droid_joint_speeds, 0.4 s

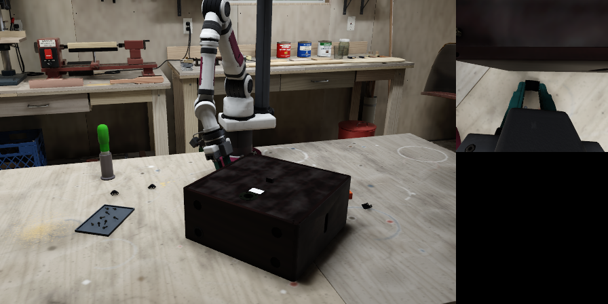R joints 38 29 139 57 26 -141, 257 -99 40, 22 25 -94, 58 -81 -8, 23. Camera 1333 -389 553, -91 24 -34, 26 97 0

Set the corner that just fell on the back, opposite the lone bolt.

[0.27, 0.24, -0.59, -1.22, 0.85, 1.62, 0.99]
